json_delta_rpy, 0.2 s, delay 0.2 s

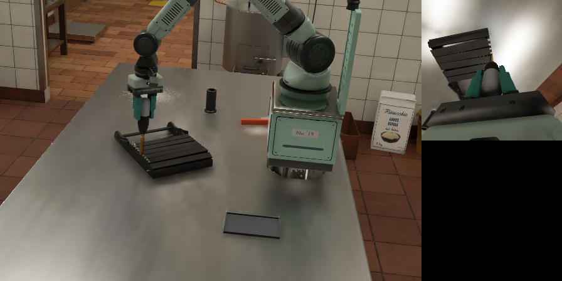R 481 106 174, 3 3 -100, 80 60 5, 34. Camera 143 1740 874, 7 -90 -42, -99 -11 6

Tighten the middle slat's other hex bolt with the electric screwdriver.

{"arm": {"position": {"x": -13.5, "y": -9.9, "z": -4.3}, "rotation": {"roll": 4.5, "pitch": -5.8, "yaw": -0.3}, "grip": 0.00}}
